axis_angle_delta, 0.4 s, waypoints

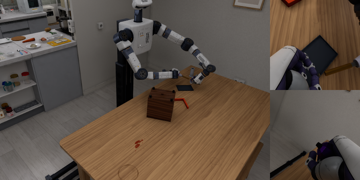R 301 252 64, -37 37 -85, -29 83 48, 0, tips 35 64 103, 20 37 68, 6 36 68, -9 32 64, -22 30 62. L 491 288 71, -78 20 -59, -16 85 50, 0, tips 18 -40 106, 19 -53 107, 7 -45 63, -10 -43 56, -22 -42 51. Base. Camera 1310 -1392 1065, -57 63 -53, 73 69 2

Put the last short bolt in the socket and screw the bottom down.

right position: 0.0 0.0 0.1; rotation: -0.11 -0.99 0.01 0.3; thumb: -0.1 0.2 -0.1; index: 0.1 0.9 -1.1; middle: -0.1 1.0 -1.0; ring: -0.2 1.1 -1.3; little: -0.1 0.8 -1.6
left position: -0.6 -0.2 0.3; rotation: -0.96 -0.27 0.00 0.5; thumb: 0.0 -0.2 0.0; index: 0.1 0.4 -0.2; middle: 0.0 0.0 0.1; ring: 0.0 0.1 0.0; little: 0.0 0.1 0.1
base: 0.0 0.0 0.0
